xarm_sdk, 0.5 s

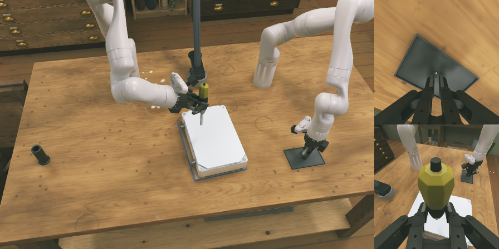R 402 -60 290, -29 76 -58, 94 35 -1, 32. L 528 376 30, 3 2 -100, -61 79 0, 9. Camera 1148 -214 1131, -61 8 -79, 14 99 0
right.set_servo_cartesian([402.1, -60.4, 289.7, -179.2, -54.5, 109.5])
right.set_gripper_position(322)
left.set_servo_cartesian([528.1, 376.3, 30.1, 179.9, 1.9, -142.4])
left.set_gripper_position(91)

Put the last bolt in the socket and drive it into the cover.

right.set_servo_cartesian([402.2, -60.6, 290.6, -179.2, -54.6, 109.6])
right.set_gripper_position(1)
left.set_servo_cartesian([528.3, 376.4, 28.4, 179.9, 2.0, -142.4])
left.set_gripper_position(41)
